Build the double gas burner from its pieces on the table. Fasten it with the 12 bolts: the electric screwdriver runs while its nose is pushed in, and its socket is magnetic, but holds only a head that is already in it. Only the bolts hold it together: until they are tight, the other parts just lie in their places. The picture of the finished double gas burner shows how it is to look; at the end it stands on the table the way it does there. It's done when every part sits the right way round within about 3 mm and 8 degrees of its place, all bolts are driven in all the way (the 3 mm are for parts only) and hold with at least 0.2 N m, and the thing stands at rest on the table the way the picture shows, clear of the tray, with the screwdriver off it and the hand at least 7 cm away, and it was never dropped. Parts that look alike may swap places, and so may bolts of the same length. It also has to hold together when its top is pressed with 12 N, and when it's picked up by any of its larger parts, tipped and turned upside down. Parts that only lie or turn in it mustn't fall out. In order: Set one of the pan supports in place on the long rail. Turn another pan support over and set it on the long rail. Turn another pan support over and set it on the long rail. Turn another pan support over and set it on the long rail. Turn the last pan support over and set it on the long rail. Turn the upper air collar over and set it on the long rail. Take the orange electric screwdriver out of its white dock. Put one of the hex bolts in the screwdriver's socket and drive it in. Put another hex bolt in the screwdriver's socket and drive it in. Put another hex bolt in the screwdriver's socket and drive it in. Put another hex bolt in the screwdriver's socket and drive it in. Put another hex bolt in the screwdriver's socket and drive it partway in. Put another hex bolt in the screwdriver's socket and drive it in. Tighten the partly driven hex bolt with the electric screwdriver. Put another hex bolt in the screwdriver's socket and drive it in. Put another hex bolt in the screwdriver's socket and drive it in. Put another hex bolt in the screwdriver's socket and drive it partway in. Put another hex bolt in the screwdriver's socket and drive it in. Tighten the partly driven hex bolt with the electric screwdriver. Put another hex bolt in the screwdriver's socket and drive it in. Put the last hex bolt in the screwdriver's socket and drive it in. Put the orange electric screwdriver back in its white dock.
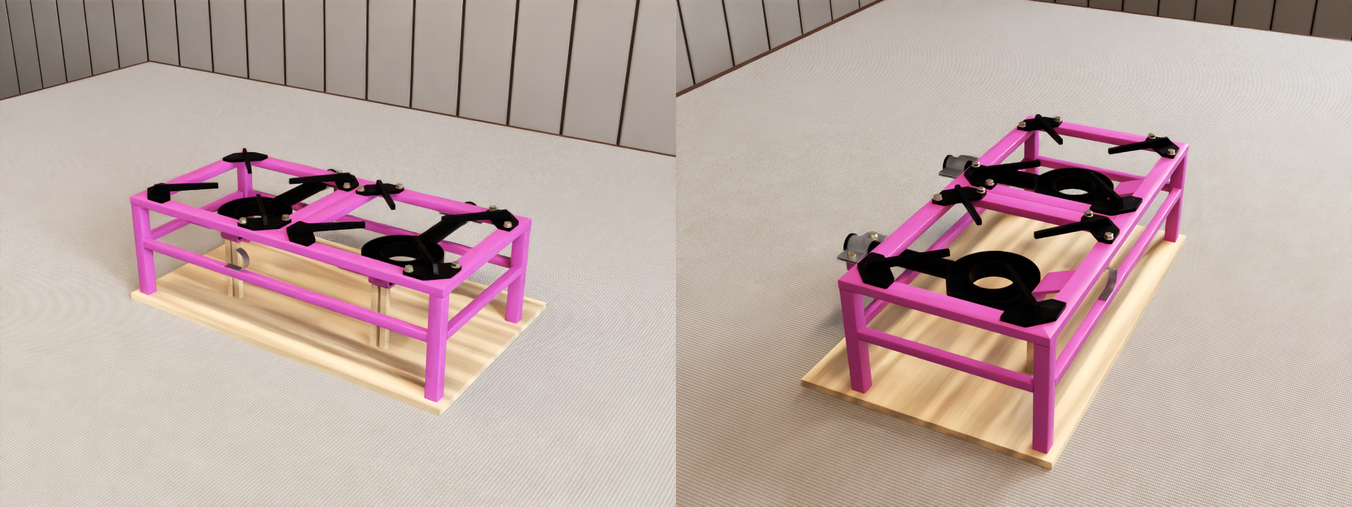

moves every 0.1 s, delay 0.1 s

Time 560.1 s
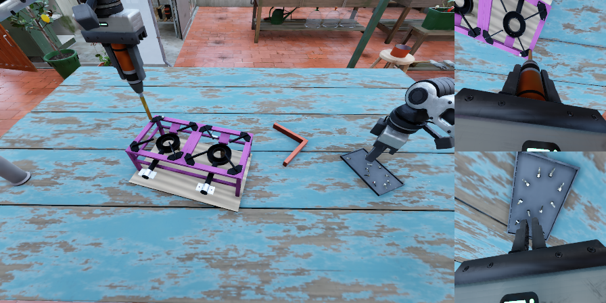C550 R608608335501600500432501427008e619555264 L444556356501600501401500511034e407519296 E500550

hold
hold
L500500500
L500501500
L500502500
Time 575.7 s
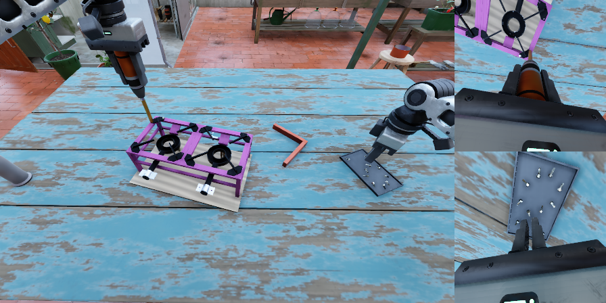C550 R608609335501600500432501427008e618555264 L444559356500600501401500511034e407524297 E500550

hold
hold
hold
hold
hold
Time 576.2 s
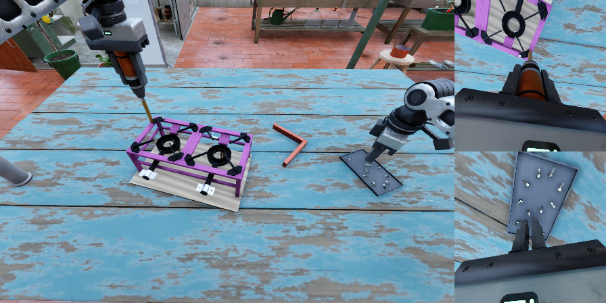C550 R608609335501600500432501427008e618555264 L444559356500600501401500511034e407524297 E500550

hold
hold
hold
hold
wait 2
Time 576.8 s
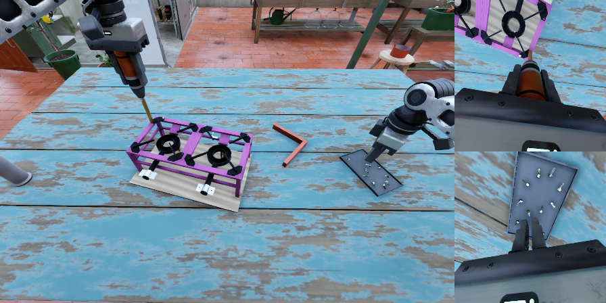C550 R608609335501600500432501427008e618555264 L444559356500600501401500511034e407524297 E500550

hold
hold
hold
hold
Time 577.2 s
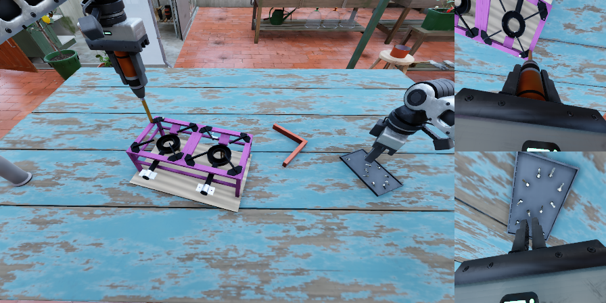C550 R608609335501600500432501427008e618555264 L444559356500600501401500511034e407524297 E500550

hold
hold
hold
hold
hold
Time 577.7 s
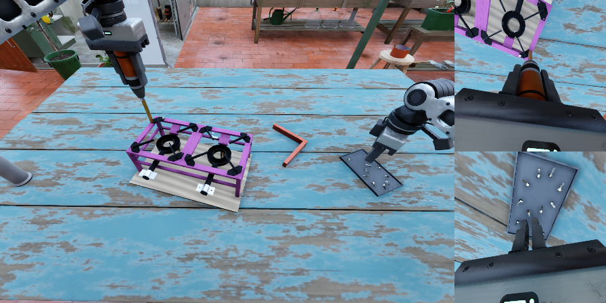C550 R608609335501600500432501427008e618555264 L444559356500600501401500511034e407524297 E500550

hold
hold
hold
hold
hold
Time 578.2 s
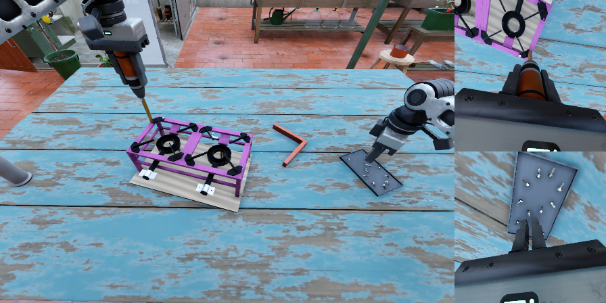C550 R608609335501600500432501427008e618555264 L444559356500600501401500511034e407524297 E500550

hold
hold
hold
hold
hold
